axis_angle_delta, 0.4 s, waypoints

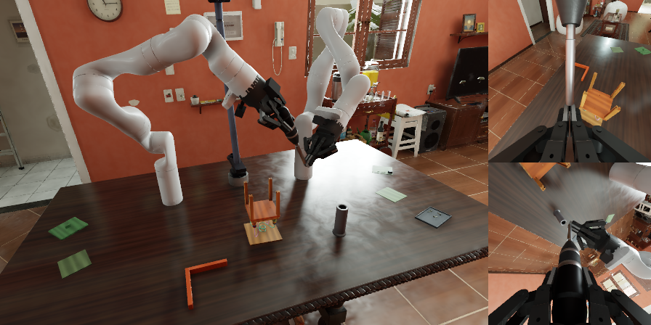R 499 30 453, 5 70 -72, -75 50 44, 36. L 453 138 297, 34 -73 -59, -91 -42 0, 2. Camera 1140 -254 665, -87 22 -43, 27 96 -5

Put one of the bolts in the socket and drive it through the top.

right position: 0.0 0.0 0.1; rotation: 0.28 0.90 0.34 0.3; gripper: 0.0
left position: 0.0 0.0 -0.1; rotation: -0.46 -0.23 0.86 0.1; gripper: 1.7
